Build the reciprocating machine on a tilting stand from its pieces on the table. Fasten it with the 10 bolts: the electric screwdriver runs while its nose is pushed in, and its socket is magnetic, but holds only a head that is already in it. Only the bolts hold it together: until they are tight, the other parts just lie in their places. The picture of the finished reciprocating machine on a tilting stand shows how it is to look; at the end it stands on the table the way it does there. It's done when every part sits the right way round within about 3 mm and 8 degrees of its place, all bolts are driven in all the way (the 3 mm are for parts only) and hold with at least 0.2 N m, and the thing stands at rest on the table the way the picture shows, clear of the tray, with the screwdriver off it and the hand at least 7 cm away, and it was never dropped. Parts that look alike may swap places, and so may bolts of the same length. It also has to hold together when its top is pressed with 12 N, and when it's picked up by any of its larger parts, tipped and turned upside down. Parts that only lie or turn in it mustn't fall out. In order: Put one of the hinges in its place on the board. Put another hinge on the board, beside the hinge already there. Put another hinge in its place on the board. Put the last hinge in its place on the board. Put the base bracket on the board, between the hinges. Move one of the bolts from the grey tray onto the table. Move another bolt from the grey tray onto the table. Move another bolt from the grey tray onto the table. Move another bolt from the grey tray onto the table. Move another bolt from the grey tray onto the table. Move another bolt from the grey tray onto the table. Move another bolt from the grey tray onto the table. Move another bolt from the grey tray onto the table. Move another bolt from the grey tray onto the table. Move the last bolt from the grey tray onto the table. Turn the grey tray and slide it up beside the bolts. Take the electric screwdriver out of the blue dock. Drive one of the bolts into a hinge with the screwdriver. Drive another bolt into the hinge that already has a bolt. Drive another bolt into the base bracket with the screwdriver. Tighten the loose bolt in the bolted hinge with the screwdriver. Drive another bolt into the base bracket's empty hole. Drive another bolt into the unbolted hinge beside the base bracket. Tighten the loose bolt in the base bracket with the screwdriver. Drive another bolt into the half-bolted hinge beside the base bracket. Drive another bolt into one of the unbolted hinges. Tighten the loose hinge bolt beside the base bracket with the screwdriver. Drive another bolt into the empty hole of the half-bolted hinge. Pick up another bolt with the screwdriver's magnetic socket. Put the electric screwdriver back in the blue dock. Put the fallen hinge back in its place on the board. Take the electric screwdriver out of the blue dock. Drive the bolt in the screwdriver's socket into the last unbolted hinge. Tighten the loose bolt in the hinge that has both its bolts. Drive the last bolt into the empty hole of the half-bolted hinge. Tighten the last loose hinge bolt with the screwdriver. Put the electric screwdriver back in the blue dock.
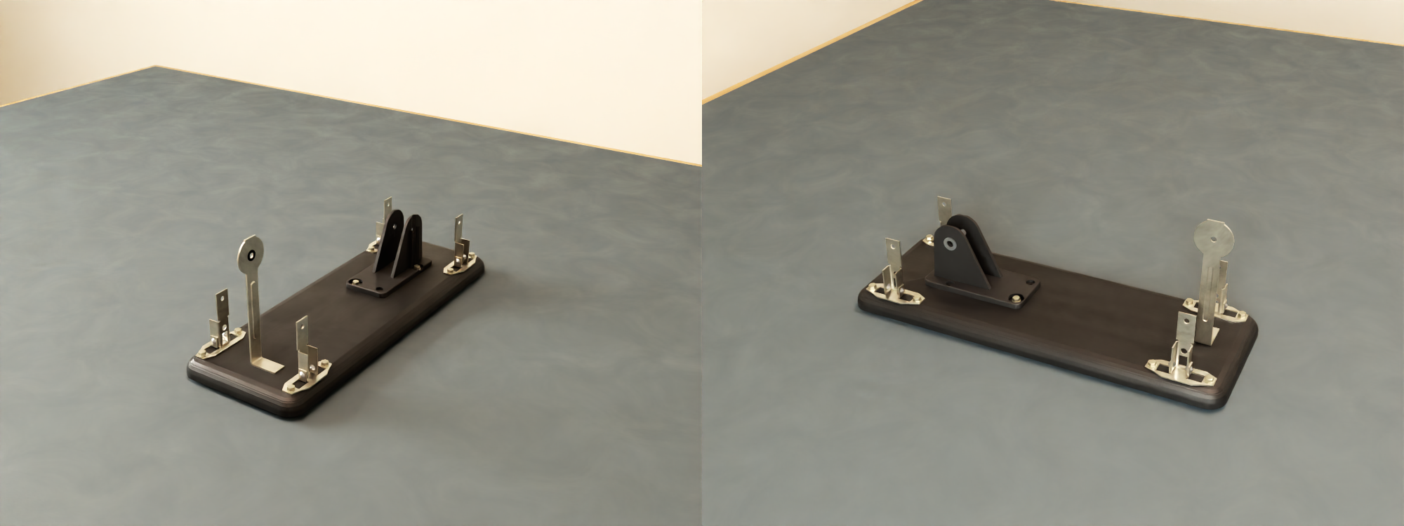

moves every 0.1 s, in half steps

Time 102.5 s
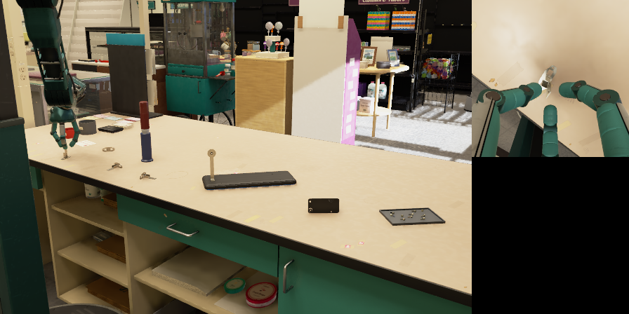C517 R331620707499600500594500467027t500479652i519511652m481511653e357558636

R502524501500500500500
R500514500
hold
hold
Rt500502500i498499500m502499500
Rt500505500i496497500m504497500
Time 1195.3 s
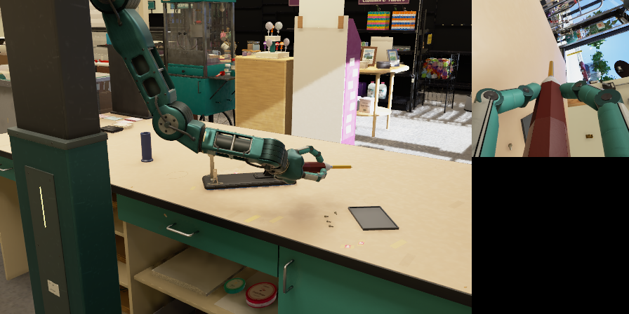C517 R560606580583521552552438442024t500478651i518511651m484509651e459564550

R507486541476476485500i482477486m518478485
R504484542476474483500i482477486m518478485
R499486540478472484500i482477486m518478485
R497488539478472484500i482477486m518478485
R496486541478474484500i482477486m518478485
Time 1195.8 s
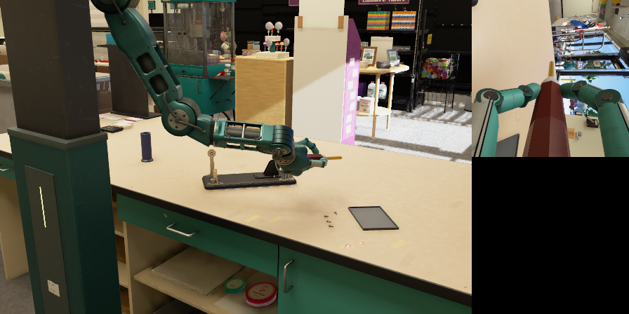C517 R560603593570522568552419473024t500478651i518511651m484509651e464561552

R496486541478474484500i482477486m518478485
R496486541481472483500i482477486m518478485
R499486540481472483500t499526486i482477486m518478485
R497488539478472484500t499526486i482477486m518478485
R497486539478472484500t499526486i482477486m518478485
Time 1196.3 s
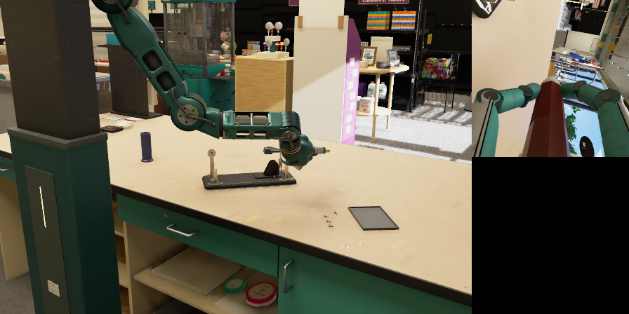C517 R559600604555526580541409502024t500478651i518511651m484509651e469559556

R495486538480474484500t499526486i482477486m518478485
R495486538481474483500t499526486i482477486m518478485
R494486536480472484500t499526486i482477486m518478485
R492486533480470484500t499526486i482477486m518478485
R491486533480470484500t499526486i482477486m518478485
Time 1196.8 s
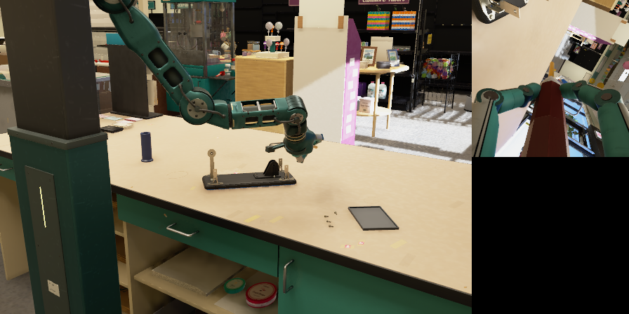C517 R557597614537534586523407528024t500478651i518511651m484509651e474556561

R489488530480472484500t499526486i482477486m518478485
R491484531480472484500t499526486i482477486m518478485
R490486528480470484500t499526486i482477486m518478485
R489486530482470485500t499526486i482477486m518478485
R489486530482472485500t499526486i482477486m517478485
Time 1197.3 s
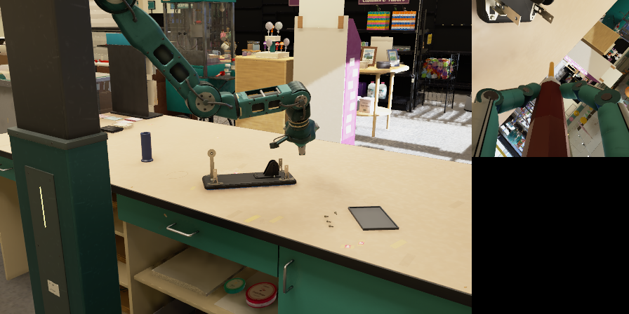C517 R554594623519546587499412547024t500478651i518511651m484509651e478553566

R489484530480472484500t499526486i482477486m517478485
R489484530480470484500t499526486i482477486m517478485
R491484526482470485500t499526486i482476486m517478486
R492484523482470485500t499526486i482476486m517478486
R493486521480470484500t499526486i482476486m517478486
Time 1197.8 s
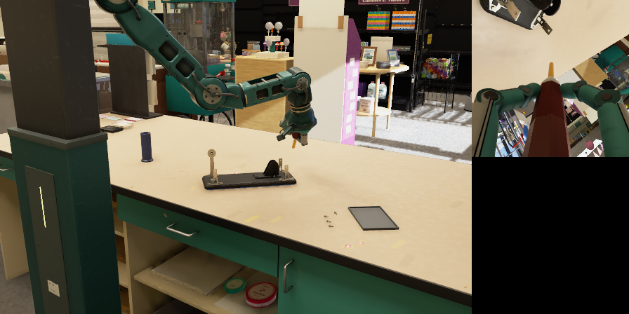C517 R551591630503560580472423558024t500478651i518511651m484509651e481549572

R495486521480472484500t499526486i482476486m517478486
R493486519479472486500t499526486i482476486m517478486
R493484519479470486500t499526486i482476486m517478486
R493484519479470486500t499526486i482476486m517478486
R493484519480472484500t499526486i482476486m517478486
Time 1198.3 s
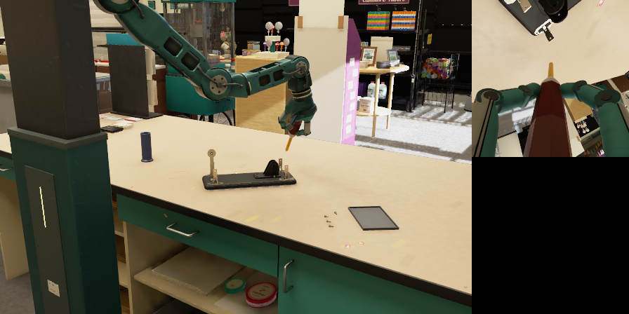C517 R549588634492574567447440560024t500478651i518511651m484509651e484544579

R494484517480472484500t499526486i482476486m517478486
R493482519479470486500t499526486i482476486m517478486
R493484519479470486500t499526486i482476486m517478486
R496484518479472486500t499526486i482476485m517478486
R497486516479472486500t499526486i482476485m517478486
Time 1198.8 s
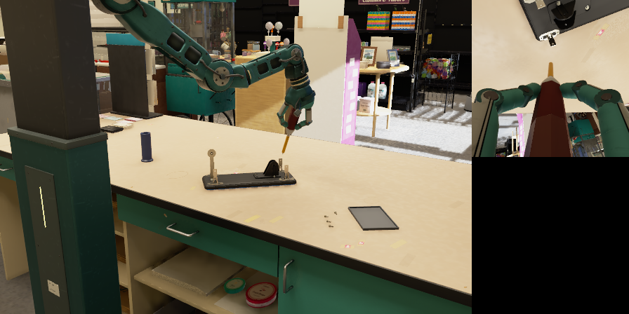C517 R547585639487587548424460552024t500478651i518511651m484509651e485539587

R499484515477472486500t499526486i482476485m517478486
R500484513477474486500t499526486i482476485m517478486
R502482513477474486500t499526486i482476485m517478486
R502486513477472486500t499526486i482476485m517478486
R501484515477472486500t499526486i482476485m517478486
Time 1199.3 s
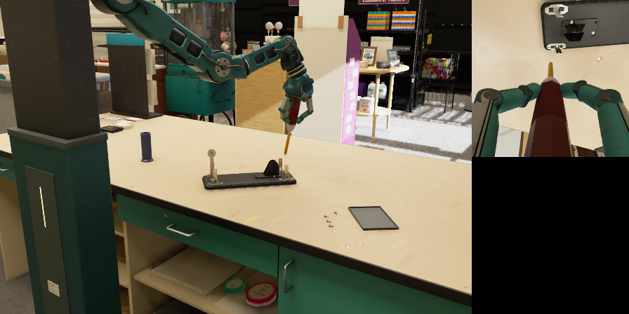C517 R548582641489595528410478538024t500478651i518511651m484509651e485534595

R499486515476472485500t499526486i482476485m517478486
R499486515476474485500t499526486i482476485m517478486
R500500513479476488500i482476485m517478486
R500518513482478490500i482476485m517478486
R500536506488486492500i482476485m517478486
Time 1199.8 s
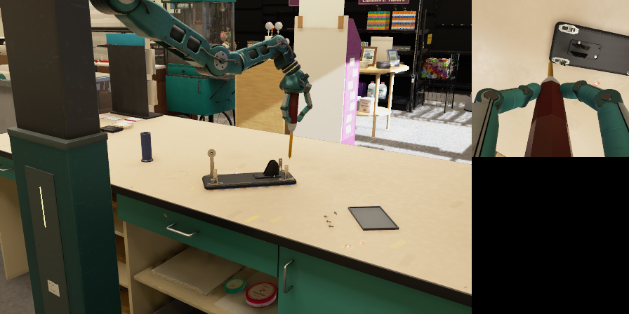C517 R548583645497600505402496517024t500478651i518511651m484509651e483530602

R499546502495494496500i482476485m517478486
R499534497i482476485m517478486
Ri482476485m517478486
R500498500t499526485i482476485m517478486
Rt499526485i482476485m517478486
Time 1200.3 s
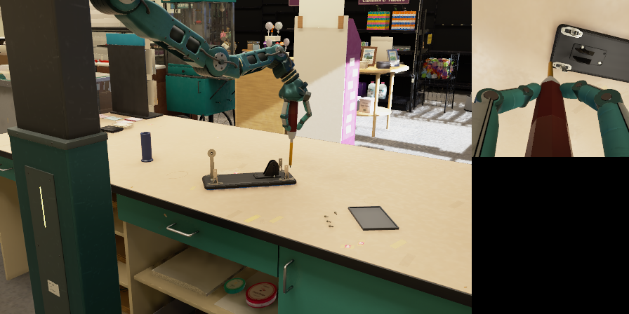C517 R548589645498600504401497516024t500478651i518511651m484509651e482530602

Ri482476485m517478486
Rt499526486i482476485m517478486
Rt499526486i482476485m517478486
Rt499526486i482476485m517478486
Ri482476485m517478486
Ri482476485m517478486
Ri482476485m517478486
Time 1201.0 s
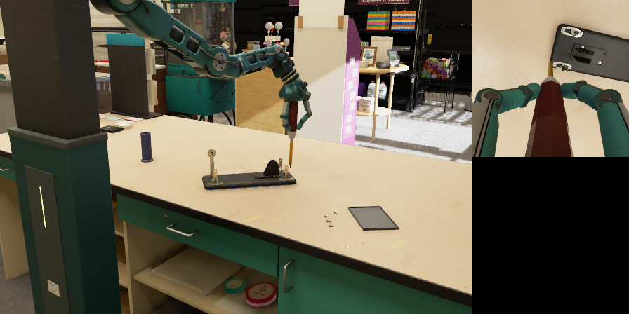C517 R548589645498600504401497516024t500478651i518511651m484509651e482530602

Ri482476485m517478486
Ri482476485m517478486
Ri482476485m517478486
Ri482476485m517478486
Ri482476485m517479486
Ri482476485m517479486
Ri482476485m517479486
Ri482476485m517479486
Ri482476485m517479486
Ri482476485m517479486
Ri482476485m517479486
Ri482476485m517479486
Ri482476485m517479486
Ri482476485m517479486
Ri482476485m517479486
Ri482476485m517479486
Ri481476485m517479486
